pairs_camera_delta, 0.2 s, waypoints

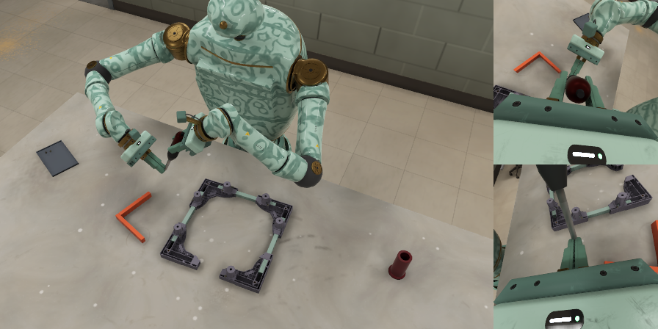R -271 13 1383, 72 66 20, -44 67 -60, 1. L -208 -60 1253, -73 26 64, 21 -79 57, 32. Base. Camera 1134, 0 -67 -74

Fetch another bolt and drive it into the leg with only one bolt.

R: position x=+0 y=+0 z=+0 grip=-1 | L: position x=+0 y=-1 z=-1 rotation rx=+0.0 ry=-0.1 rz=+0.0 grip=-10
